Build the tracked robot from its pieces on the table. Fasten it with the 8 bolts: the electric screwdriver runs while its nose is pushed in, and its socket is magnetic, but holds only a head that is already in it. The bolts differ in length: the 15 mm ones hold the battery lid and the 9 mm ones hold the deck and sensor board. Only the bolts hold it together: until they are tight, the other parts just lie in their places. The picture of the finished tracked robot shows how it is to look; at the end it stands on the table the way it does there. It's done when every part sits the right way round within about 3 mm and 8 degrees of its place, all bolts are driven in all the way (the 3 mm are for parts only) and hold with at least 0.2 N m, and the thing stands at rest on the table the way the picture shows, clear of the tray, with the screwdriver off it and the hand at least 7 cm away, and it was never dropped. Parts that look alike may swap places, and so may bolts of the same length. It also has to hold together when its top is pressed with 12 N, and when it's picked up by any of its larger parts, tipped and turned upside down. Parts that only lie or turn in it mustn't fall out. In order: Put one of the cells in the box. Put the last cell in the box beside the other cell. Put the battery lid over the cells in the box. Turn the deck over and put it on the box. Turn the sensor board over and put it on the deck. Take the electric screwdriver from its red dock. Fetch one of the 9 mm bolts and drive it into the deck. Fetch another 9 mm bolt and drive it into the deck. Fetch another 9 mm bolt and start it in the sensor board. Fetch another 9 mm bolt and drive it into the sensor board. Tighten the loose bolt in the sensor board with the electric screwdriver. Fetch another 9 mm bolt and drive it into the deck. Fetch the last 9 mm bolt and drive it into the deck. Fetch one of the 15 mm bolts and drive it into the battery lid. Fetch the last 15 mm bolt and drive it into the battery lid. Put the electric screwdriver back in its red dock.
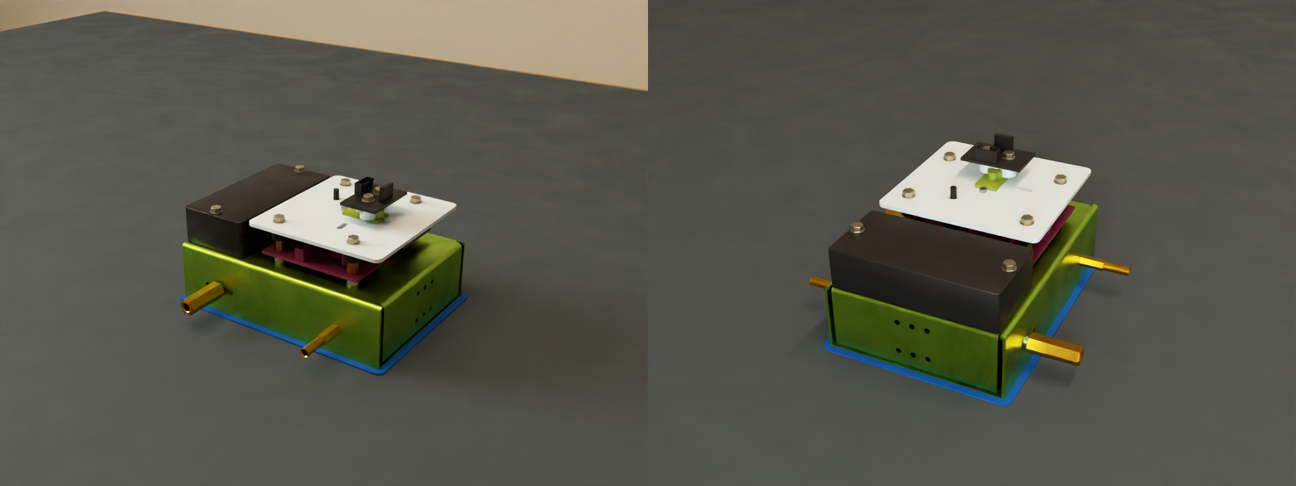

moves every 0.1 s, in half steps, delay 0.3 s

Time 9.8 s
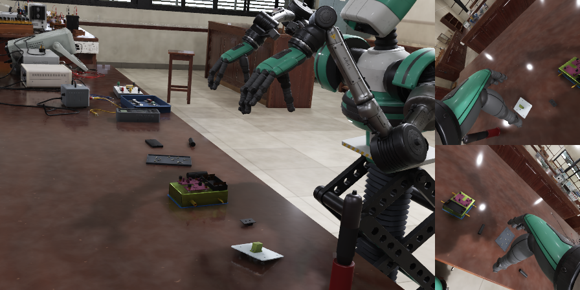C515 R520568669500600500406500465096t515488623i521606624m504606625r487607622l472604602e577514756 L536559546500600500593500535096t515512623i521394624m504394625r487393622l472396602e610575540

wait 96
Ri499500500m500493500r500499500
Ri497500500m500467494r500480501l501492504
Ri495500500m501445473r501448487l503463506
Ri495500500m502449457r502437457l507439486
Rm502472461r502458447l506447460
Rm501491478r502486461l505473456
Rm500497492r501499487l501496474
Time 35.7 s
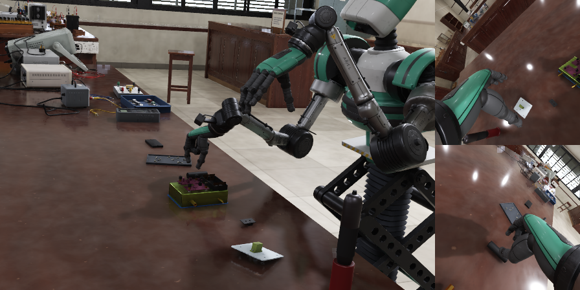C515 R496626651491599504436491577020t515522624i515572625m506544573r490540565l479539559e577611685 L536559546500600500593500535096t515512623i521394624m504394625r487393622l472396602e610575540

R502502487496516493500
hold
R500500500500502500500
hold
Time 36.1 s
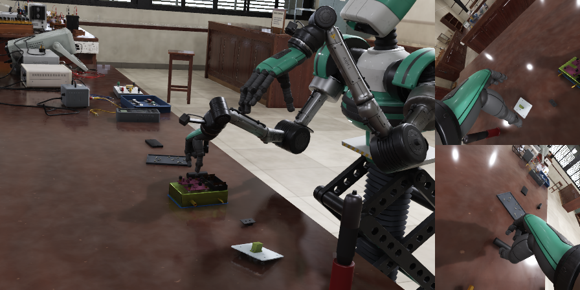C515 R496628647500600500454500589022t515521624i515572625m506544574r490540566l479539559e572605674 L536559546500600500593500535096t515512623i521394624m504394625r487393622l472396602e610575540

hold
hold
hold
hold
hold
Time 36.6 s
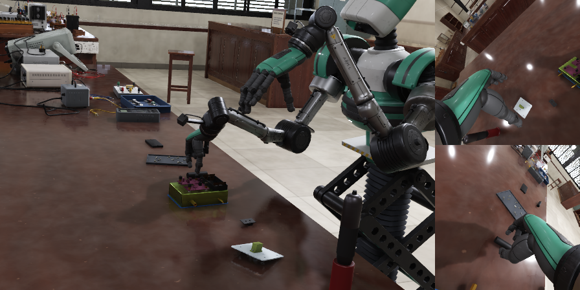C515 R496628647500600500455500589022t515521624i515572625m506544574r490540566l479539559e572605674 L536559546500600500593500535096t515512623i521394624m504394625r487393622l472396602e610575540

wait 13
R500504503
R500508503
R500510503
R500510500500502500500e495502507
R500510500
R500508500e495500510
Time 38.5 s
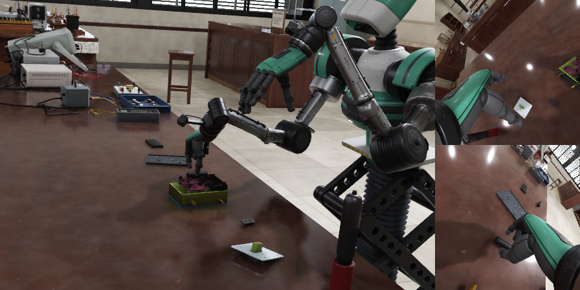C515 R496629647500600500455500589022t515521624i515572625m506544574r490540566l479539559e573605674 L536559546500600500593500535096t515512623i521394624m504394625r487393622l472396602e610575540

R501508501
R501508501e495500513
R500510500
R497510500e494500511
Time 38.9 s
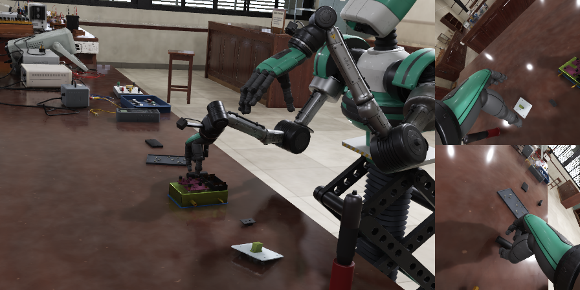C515 R496631647500600500456500590022t515521624i515572625m506544574r490540566l479539559e572606675 L536559546500600500593500535096t515512623i521394624m504394625r487393622l472396602e610575540

R500510500
R501510501e495502513
R503510500
R501498501e504500496
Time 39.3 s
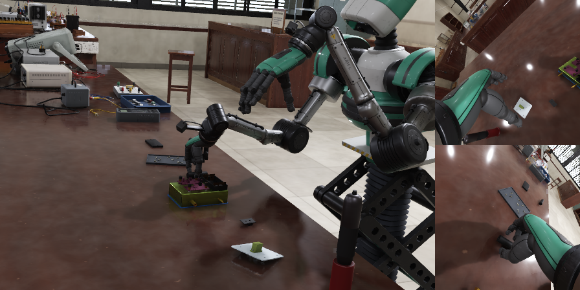C515 R496633647500600500456500590022t515521624i515572625m506544574r490540566l479539559e571606677 L536559546500600500594500535096t515512623i521394624m504394625r487393622l472396602e610575540

Ri499499500
hold
hold
hold
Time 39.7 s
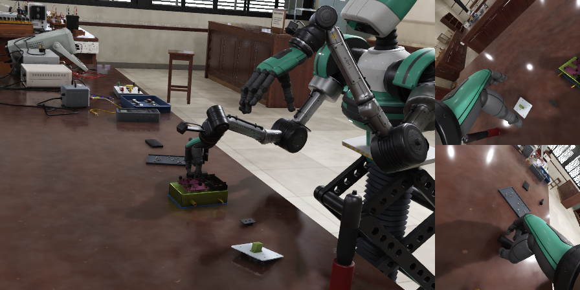C515 R496633647500600500456500590022t515521624i516573625m506544574r490540566l479539559e570606678 L536559546500600500593500535096t515512623i521394624m504394625r487393622l472396602e610575540

hold
R501500499t500502500i500497500
Rt500504500i500495500
Ri500495500
Rt500503501i500494500
Rt500503501i500494500
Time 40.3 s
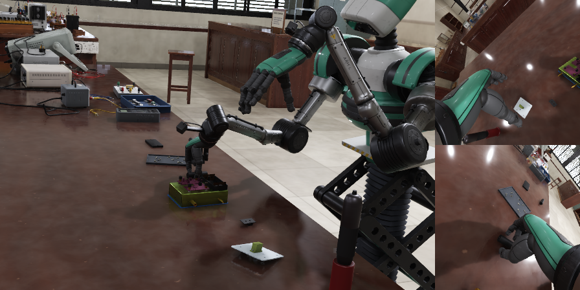C515 R496633647500600500456500590020t515522624i515572625m506543574r490540566l479539559e571606678 L536559546500600500593500535096t515512623i521394624m504394625r487393622l472396602e610575540

Rt500504500i500494500
Rt500506500i501493500
Rt500506500i501493500
Rt500505500i501493500
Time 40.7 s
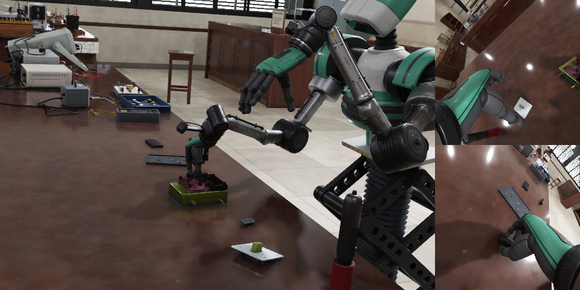C515 R496633647500600500456500590013t515526625i515565626m506543574r490540566l479539559e571606678 L536559546500600500593500535096t515512623i521394624m504394625r487393622l472396602e610575540

Rt500505500i501491499
Rt500505499i501492498
Rt501512496i502486495m500500498r500500498l500500498
Rt502519493i504480492m500500497r500500497
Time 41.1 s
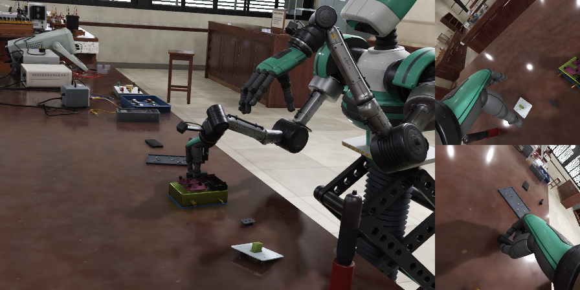C515 R496633647500600500456500590006t515531625i515562627m506544574r490540566l479539559e571606678 L536559546500600500594500535096t515512623i521394624m504394625r487393622l472396602e610575540

Rt502520493i504480492m500500497l501500497
Rt502521493i503479492m500500497r500500497
Rm500500497r500500497l501501497
Rt503520493m500500497r500500497
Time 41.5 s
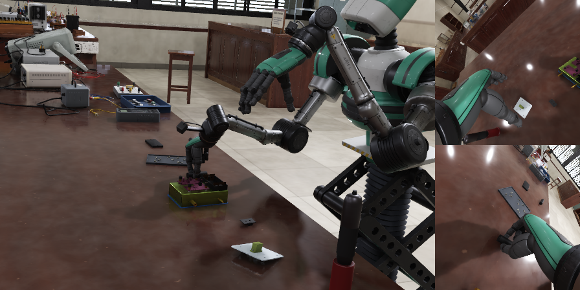C515 R496633647500600501456500590005t515532625i517560626m506544572r490540564l479539558e571606678 L536559546500600500594500535096t515512623i521394624m504394625r487393622l472396602e610575540

Rm500500497r500500497l500500498
Rm500500497r500500497l500500498
Rm500500497l500500498
Rm500500497r500501498l500501498
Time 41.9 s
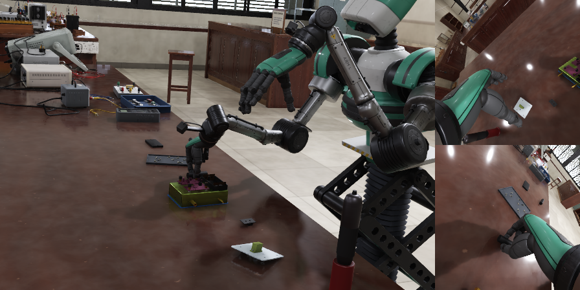C515 R496633647500600500456500590005t515532625i515559626m506544568r491540560l479540554e571606678 L536559546500600500593500535096t515512623i521394624m504394625r487393622l472396602e610575540

Rm500500497
Rm500501498l500501499
Rm500501498r499501499l500501499
hold
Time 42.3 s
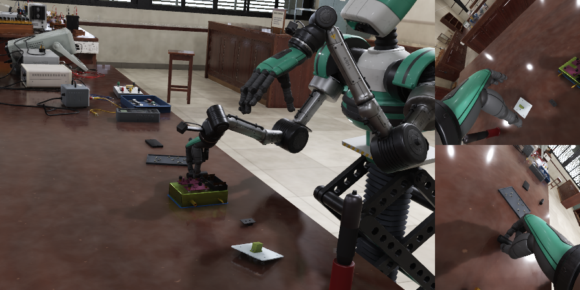C515 R496633647500600500456500590005t515532625i515559626m506544565r491540558l479540552e571606678 L536559546500600500593500535096t515512623i521394624m504394625r487393622l472396602e610575540

Rr499501499
Rr500502499
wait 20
R500500500i504480493
R500490500e503500492 L500488500e500486492
R500478500e508500482 L503470500e502468485
R499470499i501480492e509496475 L506446497e499446479
R497466497499498501500t504520493e507494475 L507426496e498430477
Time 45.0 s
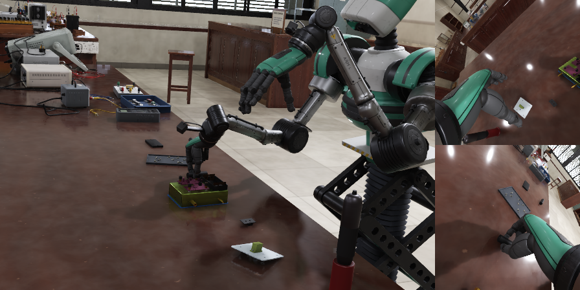C515 R496633647500600500456500590005t515532625i516559626m506545562r490543556l478541551e571606678 L536559546500600500594500535096t515512623i521394624m504394625r487393622l472396602e610575540

R492462491497494503500 L509414495e502416476
R484458482497488503500 L514412492e511412476
R473448468495480507500e464478509 L526436481e534432472
R465438453493474510500t502520493e447472519 L541476470e558462465
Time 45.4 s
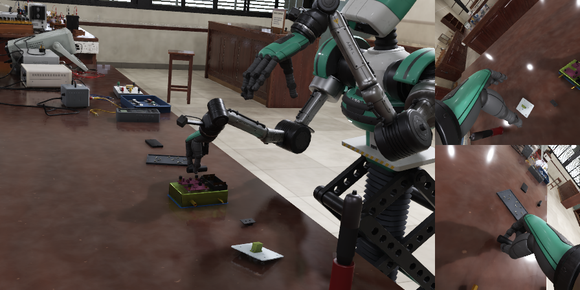C515 R496628647500600500455500589005t515532625i515560626m506545562r490543556l478541551e573605673 L537548546500600500593500536096t515512623i521394624m504394625r487393622l472396602e610565536

R467436449490470510500e448470523 L538526470e579492462
R475442450490466510500e463476518 L528566480e592504464
R485454454490464510500 L517590489
R494466459490464510500 L513594493e574526483
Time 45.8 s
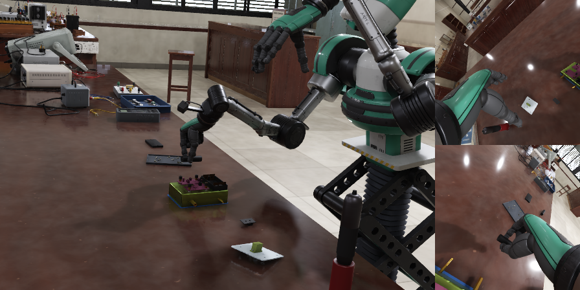C515 R489616639495600495441501581005t516532625i515559626m506545562r490543556l478541551e563599675 L543536541501600500593500536096t515512623i521394624m504394625r487393622l472396602e621551528

R500472462490464510500 L509590495
R504478463491464508500t501520493 L507582496
R508480465491464508500 L504564499
R513484467491464508500e499506525 L503544500
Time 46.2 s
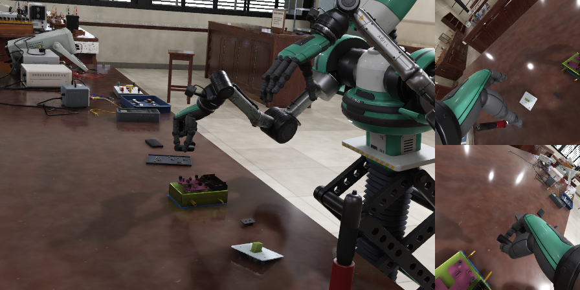C515 R486607630492599487424502566005t516532625i515559626m506545562r490543556l478541551e561597676 L547553539500600500593500536096t515512623i521394624m504394625r487393622l472396602e634554525

R515488467493462507500e492502535 L501522499e510510502
R515488469494462505500e487498536 L500508500
R515490467494462505500e483496535
R514490465493464504500e482492533
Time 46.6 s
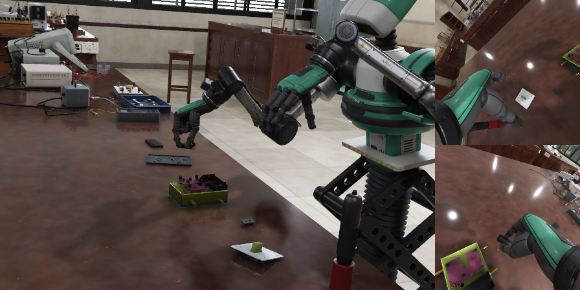C515 R488603622490597479410500543005t516532625i515559626m506545562r490543556l478541551e561599679 L548567538500600500593500536096t515512623i521394624m504394625r487393622l472396602e643557524

R515494467494464503500e482490533
R521494467493462501500e483490532
R528500469494462500500
R532508470494462500500
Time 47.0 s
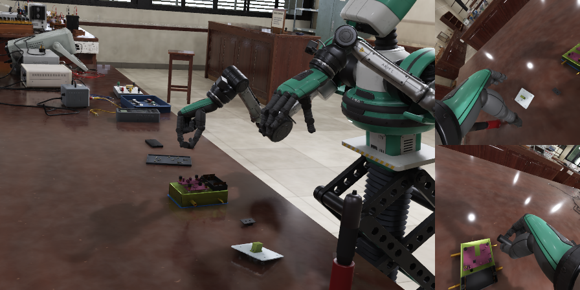C515 R492601613494596472401497514005t516532625i515559626m506545562r490543556l478541551e557597688 L548568538500600500593500536096t515512623i521394624m504394625r487393622l472396602e643558524

R542520472493462498500
R553528475493464495500
R563538483495466494500e522522529
R567546490496470496500
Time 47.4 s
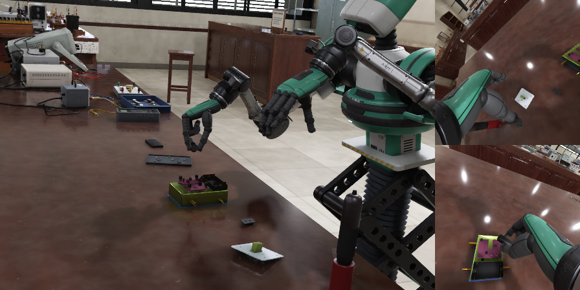C515 R498602606501595468401497486005t516532625i515559626m506545562r490543556l478541551e558599693 L548568538500600500593500536096t515512623i521394624m504394625r487393622l472396602e643558524

R557542494496478496500
R541530494497484497500
R521516497t501520493
hold
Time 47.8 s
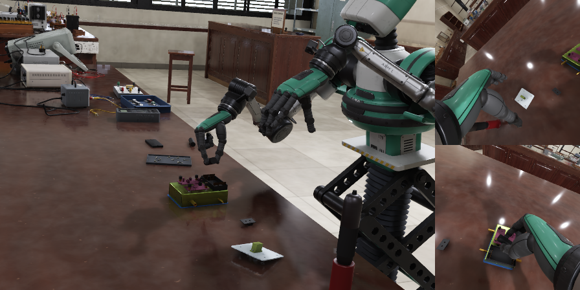C515 R512610603512593466407499463005t516532625i515559626m506545562r490543556l478541551e563604698 L548568538500600500593500536096t515512623i521394624m504394625r487393622l472396602e643558524

R500500500499500499500
hold
hold
hold
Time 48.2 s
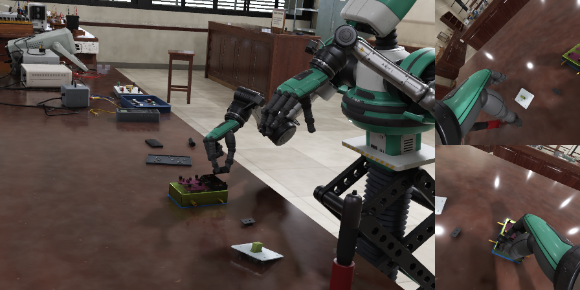C515 R516613602514593467409499459005t515532625i515559626m506545562r490543556l478541551e564605699 L548568538500600500593500536096t515512623i521394624m504394625r487393622l472396602e643558524

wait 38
Ri504479492
R501502501
R501506501499498501500
R500510503
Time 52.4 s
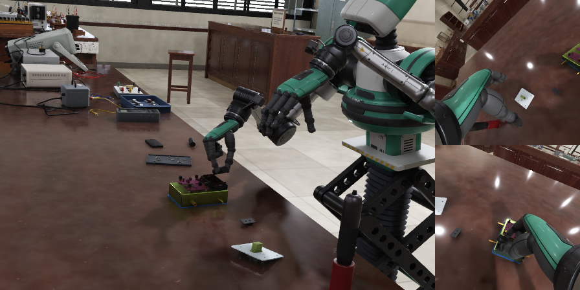C515 R516613602515593466409500459005t515532625i516559626m506545562r490543556l478541551e564605699 L548568538500600500593500536096t515512623i521394624m504394625r487393622l472396602e643558524

R500512503497500500500
R500512503497500500500t504520493
R500512503
R500512503
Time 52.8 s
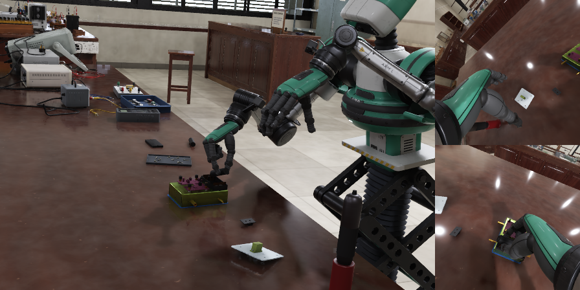C515 R516615602515593465409499458005t514533624i518559627m506545562r490543556l478541551e565605700 L548568538500600500593500536096t515512623i521394624m504394625r487393622l472396602e643558524

R501512501
R501510501t505520493
R500510500
R500510500
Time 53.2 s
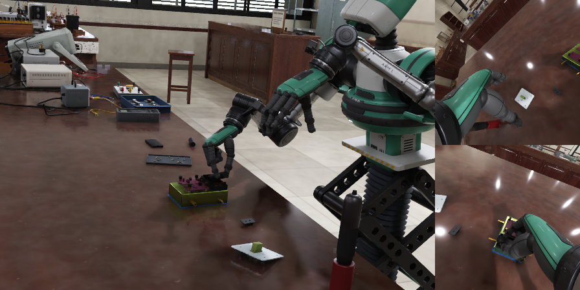C515 R516618603515592464409498458005t514533624i518559627m506545562r490543556l478541551e566606702 L548568538500600500593500536096t515512623i521394624m504394625r487393622l472396602e643558524

R500510500
R501508501
R500498500
R500498500t504520493
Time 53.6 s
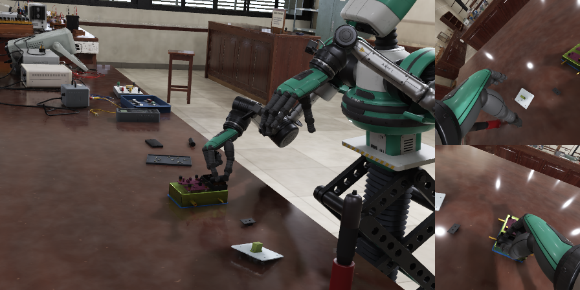C515 R516620603515592464409498458005t515533624i518559627m506545562r490543556l478541551e567607702 L548568538500600500593500536096t515512623i521394624m504394625r487393622l472396602e643558524

hold
Rt505520493
hold
hold
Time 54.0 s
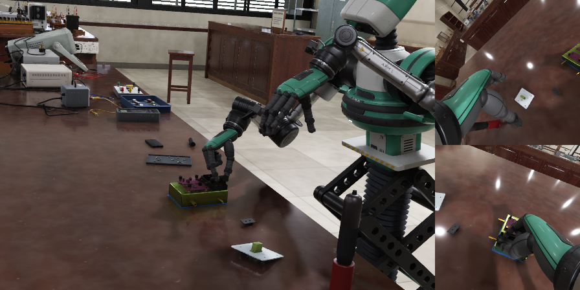C515 R516620603515592464409498458005t515533624i518560627m506545562r490543556l478541551e567607702 L548568538500600500593500536096t515512623i521394624m504394625r487393622l472396602e643558524

Rt504518494i501480492
Rt501508498i500491497
R500498500t499500500i501500500
Rt499499500i501501500
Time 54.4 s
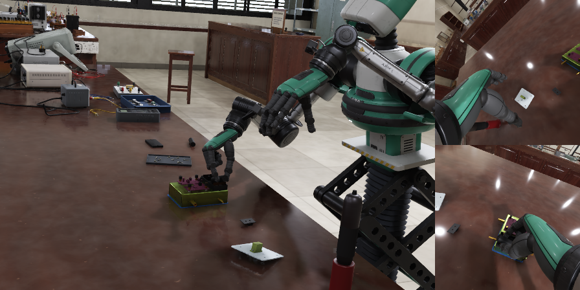C515 R516620603515592464409498458005t517533625i518560627m506545562r490543556l478541551e567607702 L548568538500600500593500536096t515512623i521394624m504394625r487393622l472396602e643558524

Rt499499500i500502500
Rt500498500i500502500
Rt500497500i500503500
Rt500496499i499505499m500499505r500498504l500500503
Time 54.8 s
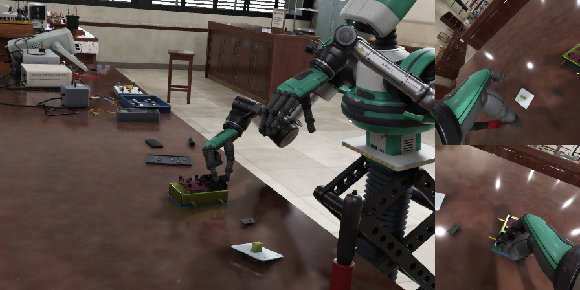C515 R516620603515592464409498458008t516530625i518562627m506545562r490543556l478541551e567607702 L548568538500600500593500536096t515512623i521394624m504394625r487393622l472396602e643558524

Rt499498500i498503499m500498507r500499504l500499503
Rt499500500i497501499m500498508r500498507l501498506
Rt499500500i498501500m500500506l500499503
Rt500498500i499502500m500501505r500500503l500500503
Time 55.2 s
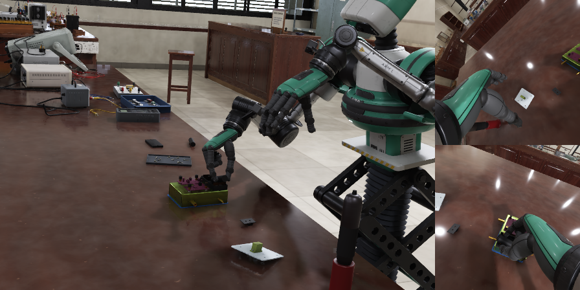C515 R516620603515592464409498458013t516527624i518565626m506544565r490542558l478541552e567607702 L548568538500600500593500536096t515512623i521394624m504394625r487393622l472396602e643558524

R501498501t500498500m500500502r500500502l500500502
Rm500500502r500500502
hold
R503494497r500500502l500500501
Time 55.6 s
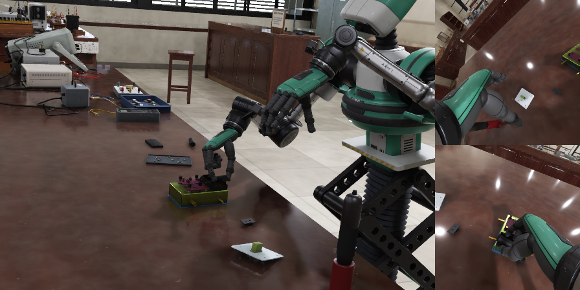C515 R516620603515592464409498458015t515526625i515568626m506544573r490541563l478540557e567607702 L548568538500600500593500536096t515512623i521394624m504394625r487393622l472396602e643558524

R507488490
R511482482l500499501
R512482478
R511484476
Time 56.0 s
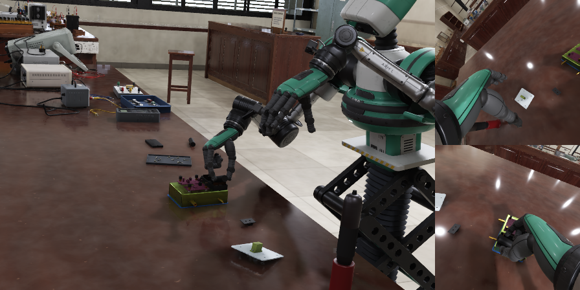C515 R516618602515592464409498458016t515525625i515568626m506543574r490541566l478540559e567607701 L548568538500600500593500536096t515512623i521394624m504394625r487393622l472396602e643558524

R509488478t500502500i500497500
R508490485t500506500i500493500
R503494492
Rt500505500i501493500
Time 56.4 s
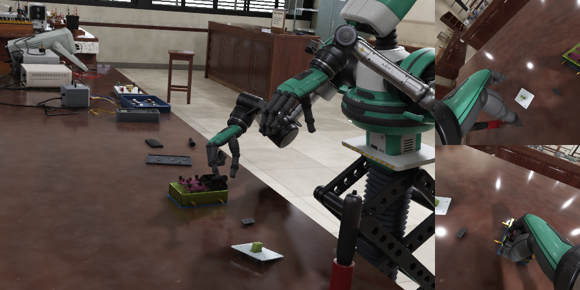C515 R518616598515592464409498458016t515525625i515568626m506543574r490541566l478539559e566606698 L548568538500600500593500536096t515512623i521394624m504394625r487393622l472396602e643558524

R499500501t500505500i501493500
Rt500505500i501493500
Rt500505500i501493500
Rt500505500i501494499
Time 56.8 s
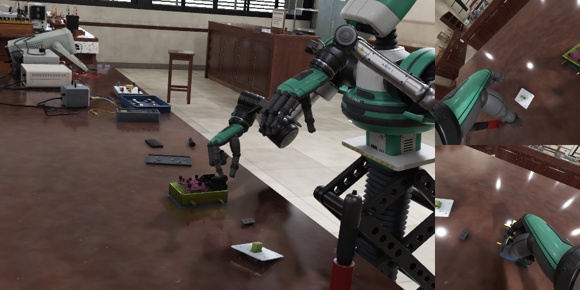C515 R519615596515592464409498458005t515532625i516560626m506543574r490541566l478539559e566606696 L548568538500600500593500536096t515512623i521394624m504394625r487393622l472396602e643558524

Rt499505500i500495499
Rt500506499
R501500501t500503499i500497499
R498502504t500507498i501493498m500500498r500500498l501501498
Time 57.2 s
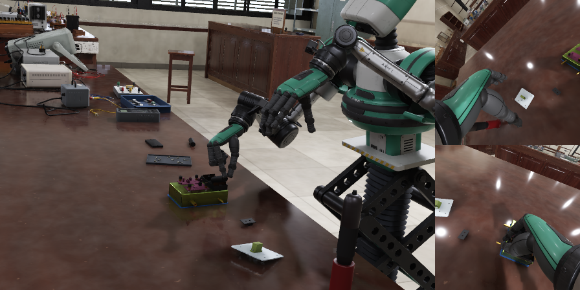C515 R519615596515592464409498458000t515538625i517552626m506543574r490541566l478539559e566606696 L548568538500600500593500536096t515512623i521394624m504394625r487393622l472396602e643558524

R495502507i501493498m500500497r500500497
R497502508i501493498m500500497l501500497
R497504508t501506498m500500497r500500497l500500498
R497504508i501494498m500500497r500500497l500500498
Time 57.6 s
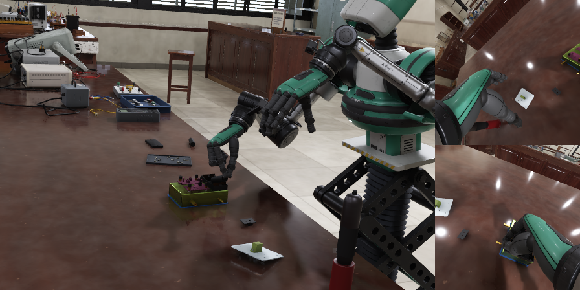C515 R519615597515592464409498458000t515540625i517551626m506543573r490541565l479539558e566606696 L548568538500600500593500536096t515512623i521394624m504394625r487393622l472396602e643558524

R495502510m500500497r500500497l500501498
R497502508t501507498m500500497r500501498
R497504508r500501498l500501499
R497506508m500501499l500501499
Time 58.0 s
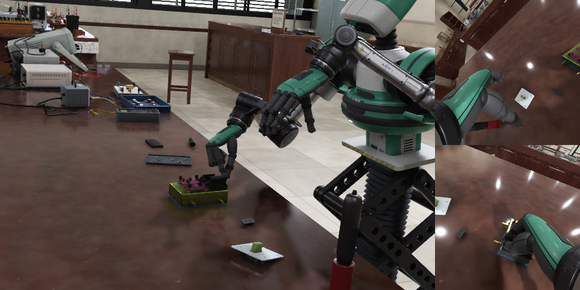C515 R518616599515592464409498458000t515540625i517550625m506544569r490541562l479539556e566606698 L548568538500600500593500536096t515512623i521394624m504394625r487393622l472396602e643558524

R497508508
R497508506
R497508503
R499508501
